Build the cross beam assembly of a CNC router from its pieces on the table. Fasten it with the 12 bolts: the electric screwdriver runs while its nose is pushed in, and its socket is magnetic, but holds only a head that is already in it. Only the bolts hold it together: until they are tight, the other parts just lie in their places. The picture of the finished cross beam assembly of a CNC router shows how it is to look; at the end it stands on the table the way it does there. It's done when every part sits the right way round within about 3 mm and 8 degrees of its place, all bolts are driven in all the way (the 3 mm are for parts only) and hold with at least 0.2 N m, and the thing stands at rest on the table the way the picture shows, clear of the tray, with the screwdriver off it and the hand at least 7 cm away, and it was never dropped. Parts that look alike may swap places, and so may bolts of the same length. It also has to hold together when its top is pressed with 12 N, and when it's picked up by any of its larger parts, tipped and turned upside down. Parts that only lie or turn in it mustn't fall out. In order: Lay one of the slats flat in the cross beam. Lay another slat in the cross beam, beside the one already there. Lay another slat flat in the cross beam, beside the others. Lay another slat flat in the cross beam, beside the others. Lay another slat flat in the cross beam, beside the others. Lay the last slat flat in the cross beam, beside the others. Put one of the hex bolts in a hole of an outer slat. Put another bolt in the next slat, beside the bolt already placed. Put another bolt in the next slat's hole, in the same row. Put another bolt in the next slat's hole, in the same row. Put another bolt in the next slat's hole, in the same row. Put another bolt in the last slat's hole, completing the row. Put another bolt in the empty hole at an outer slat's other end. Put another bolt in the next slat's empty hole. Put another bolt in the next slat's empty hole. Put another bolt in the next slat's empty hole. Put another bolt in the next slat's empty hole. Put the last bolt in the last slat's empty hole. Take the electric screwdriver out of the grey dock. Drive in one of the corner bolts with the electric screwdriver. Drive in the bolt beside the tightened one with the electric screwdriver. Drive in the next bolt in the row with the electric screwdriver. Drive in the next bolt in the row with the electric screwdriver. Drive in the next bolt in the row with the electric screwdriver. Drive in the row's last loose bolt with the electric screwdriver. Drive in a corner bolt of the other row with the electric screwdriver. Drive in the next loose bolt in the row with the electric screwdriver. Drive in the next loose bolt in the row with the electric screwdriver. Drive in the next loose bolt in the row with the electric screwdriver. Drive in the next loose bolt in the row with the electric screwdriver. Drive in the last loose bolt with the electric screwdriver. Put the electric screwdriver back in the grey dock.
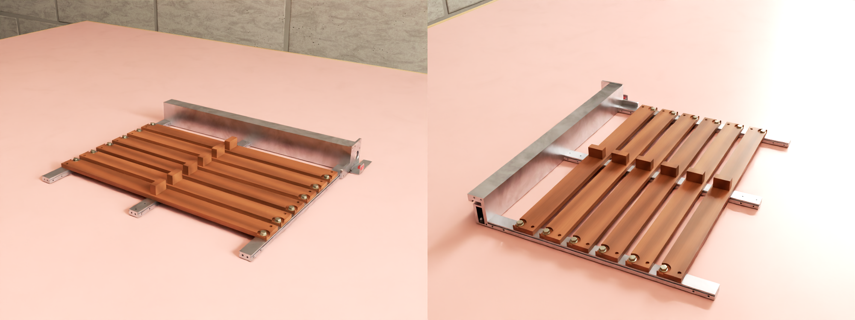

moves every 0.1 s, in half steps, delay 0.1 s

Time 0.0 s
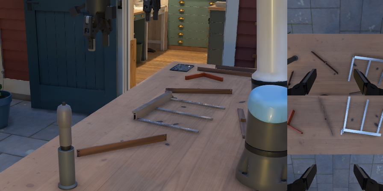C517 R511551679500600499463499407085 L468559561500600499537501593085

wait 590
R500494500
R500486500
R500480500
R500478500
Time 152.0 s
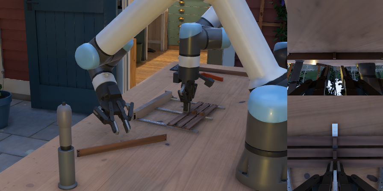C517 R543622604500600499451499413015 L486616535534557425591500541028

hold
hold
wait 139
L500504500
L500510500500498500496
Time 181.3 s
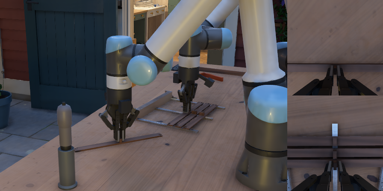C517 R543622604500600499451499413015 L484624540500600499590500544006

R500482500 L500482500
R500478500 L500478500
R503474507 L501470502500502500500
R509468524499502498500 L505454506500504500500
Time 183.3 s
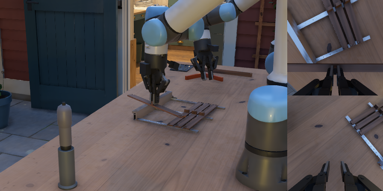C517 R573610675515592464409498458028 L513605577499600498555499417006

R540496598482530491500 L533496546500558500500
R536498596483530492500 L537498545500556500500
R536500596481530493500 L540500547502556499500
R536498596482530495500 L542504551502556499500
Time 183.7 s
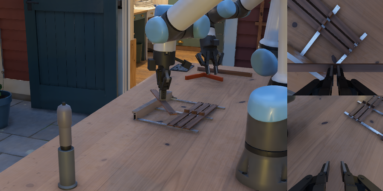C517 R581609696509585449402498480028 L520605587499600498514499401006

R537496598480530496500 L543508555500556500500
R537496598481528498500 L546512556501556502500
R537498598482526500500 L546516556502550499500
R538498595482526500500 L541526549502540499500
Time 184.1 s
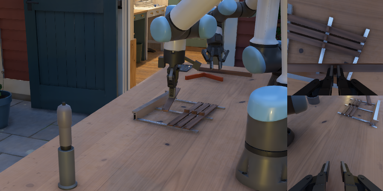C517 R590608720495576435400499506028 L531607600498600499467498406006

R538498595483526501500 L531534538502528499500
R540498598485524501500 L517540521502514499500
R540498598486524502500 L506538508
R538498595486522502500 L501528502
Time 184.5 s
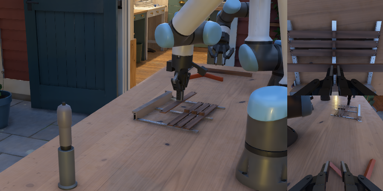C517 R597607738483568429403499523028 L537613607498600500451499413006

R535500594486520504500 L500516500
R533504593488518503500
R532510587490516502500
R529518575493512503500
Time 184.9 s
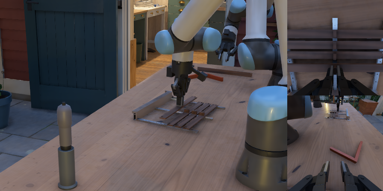C517 R605607758469561427408499538028 L537617608499600500451500413006

R522528556495508503500
R514534535
R506532517
R503524505
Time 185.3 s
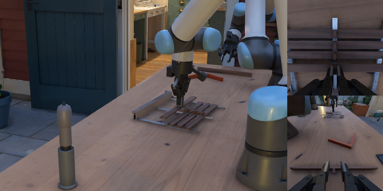C517 R610612771464557426410499544028 L537617608499600500452500412006

R500514500
R500508500
R500502500
hold
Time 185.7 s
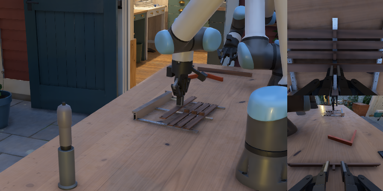C517 R611616772464557426410499544028 L537617608499600500452499413006

hold
hold
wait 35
L501506502
L501514502
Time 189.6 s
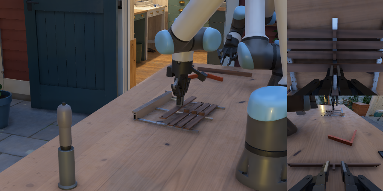C517 R611616772464557427410499544028 L537617608499600500452499412006

L501516502503500501500
L500512500
L500510500
L500508500
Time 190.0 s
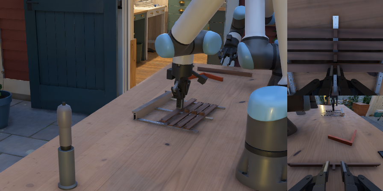C517 R611616772464557427410499544028 L537620608498600501452500412006

L502506499
L502504499
L500504500
L498504501
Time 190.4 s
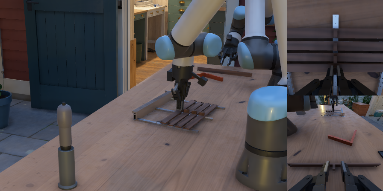C517 R611616772464557427410499544028 L537622608498600501452500412006

hold
L500502500500500500514
L500502500500500500508
hold
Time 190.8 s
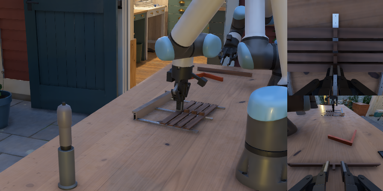C517 R611616772464557427410499544028 L537622608498600501452500413018

hold
hold
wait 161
R500504500
R502508499500500500496
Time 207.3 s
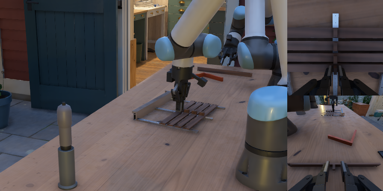C517 R611616772464557427410499544028 L537622608498600501452500413015

R504516498
R504522498
R504526498
R502524499
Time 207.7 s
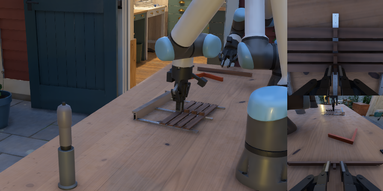C517 R611619771464557426410499544024 L537622608498600501452500413015

R500520500
R500516500
R500510500
R500506500
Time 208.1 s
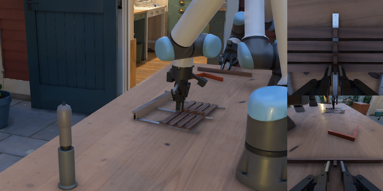C517 R612624771464557426410499544024 L537622608498600501452500413015

hold
hold
R500500500500500500476
hold
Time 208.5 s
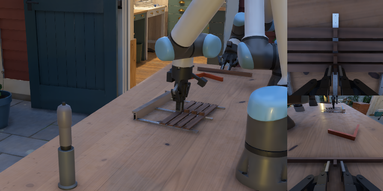C517 R612624771464557426410499544024 L537622608498600501452500413015

hold
hold
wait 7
R500494500
R500486500
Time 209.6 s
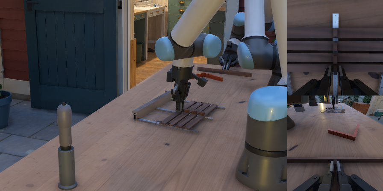C517 R612624771464557426410499544007 L537622608498600501452500413015

R503478501
R502476499
R495468489505500497500
R485458474513498494500
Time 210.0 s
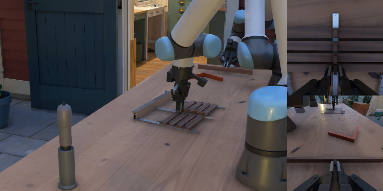C517 R612620771464557427410499544007 L537622608498600501452500413015

R473458448527498487500
R466470423538500482500
R465482412545500479500
R466492414549500477500
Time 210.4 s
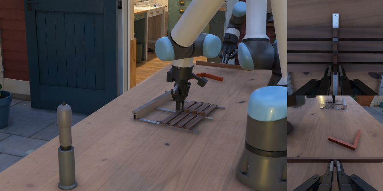C517 R607613761470572438410499543007 L537622608498600501451500413015

R470496421551500476500
R472496427551500476500
R473496429549500477500
R472498427549500477500
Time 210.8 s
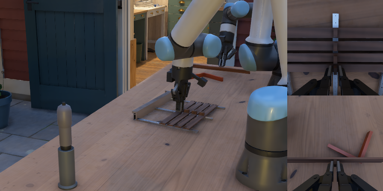C517 R599612741487595472410500543007 L537622608498600501451500413015

R472498427549500477500
R473498429549500477500
R472500427547500478500
R470500421547500478500
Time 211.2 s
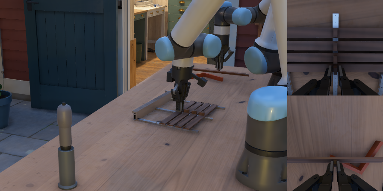C517 R594612727502600504410500543007 L537622608498600501452500413015

R467504420548500480500
R466508419546498481500
R470520426536498483500
R476532439526500485500
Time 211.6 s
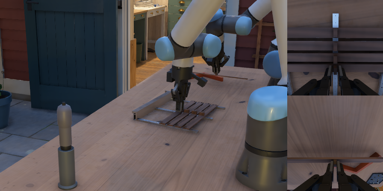C517 R588612710518590539410499543007 L537622608498600501451500413015

R484540461515500491500
R493544481506500495500
R500534496
R500522500
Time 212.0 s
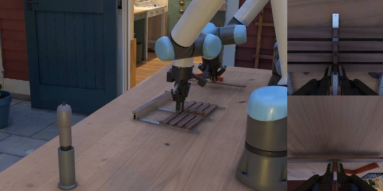C517 R584620701525582551410500543007 L537622608498600501451500413015

R498512501
R500506500
R500504500
R500504500500500500521
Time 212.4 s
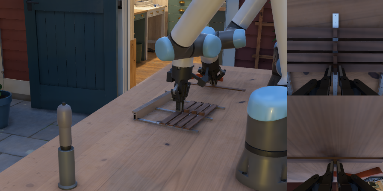C517 R584623701525582551410500543007 L537622608498600501452500413015

hold
R500504500
hold
hold
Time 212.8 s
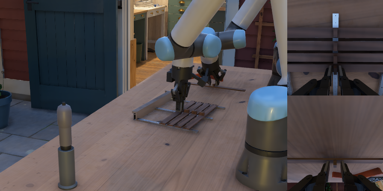C517 R584624701525582551410500543028 L537622608498600501452500413015

hold
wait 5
R502494499
R502486499
R500484500493500503500
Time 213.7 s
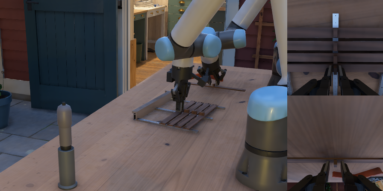C517 R584623701525582551410501543028 L537622608498600501451500413015

R499486503482500509500
R501488502471500514500
R501488502466500516500
R502490504462500518500
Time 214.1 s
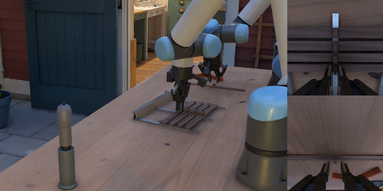C517 R584620701517592535410500543028 L537622608498600501452500413015

R502492504462500518500
R502492504467500515500
R502492504471500514500
R501494502476502511500
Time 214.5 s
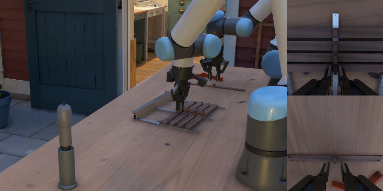C517 R584618702505599511409500542028 L537622608498600501451500413015

R501494502482502509500
R502494504487500506500
R501498502491500504500
R501500502
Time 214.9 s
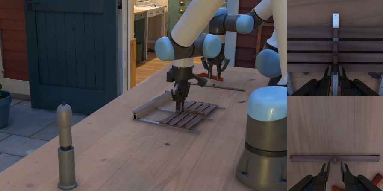C517 R585617703500600501410499543028 L537622608498600501451500413015

hold
hold
hold
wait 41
R500504500500500500492
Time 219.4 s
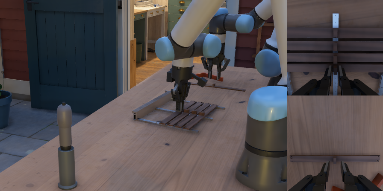C517 R585617703499600500410500543028 L537622608498600501452500413015

R501512502
R501518502
R503522501
R504522503
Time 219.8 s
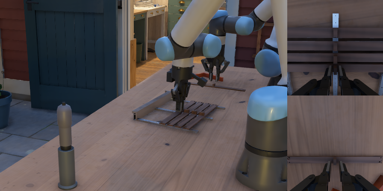C517 R585620703500600500410500543020 L537622608498600501452500413015

R503520501
R502516499
R500510500
R500508500
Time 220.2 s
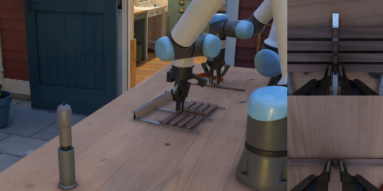C517 R585624703499600500410500543020 L537622608498600501452500413015

R500504500
hold
R500500500500500500480
hold
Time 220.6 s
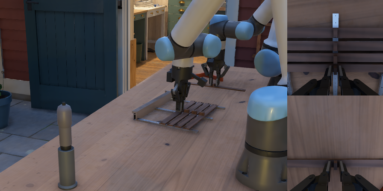C517 R585624703499600500410500543018 L537622608498600501452500413015

hold
hold
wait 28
R500498500 L500498500
R500490500 L500490500
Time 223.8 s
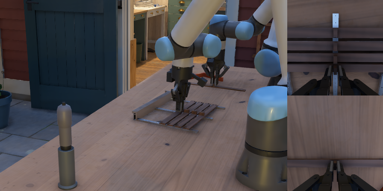C517 R585624703500600500410500543007 L537622608498600501452500413015

R498482501 L500482500
R498478501 L500478500
R496470497 L499476489499498498500
R495452489500498500500 L494466469500490500500
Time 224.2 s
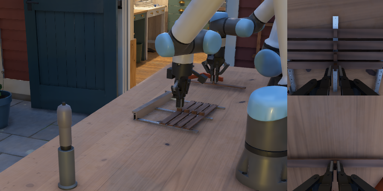C517 R585620703499600500410500543007 L537619608498600501452500412015

R486442476500494500500 L491466444500478500500
R471444452499484498500 L488472419500462500500
R458456429497474499500 L486484400497450499500
R450472417497466499500 L484490395497440499500
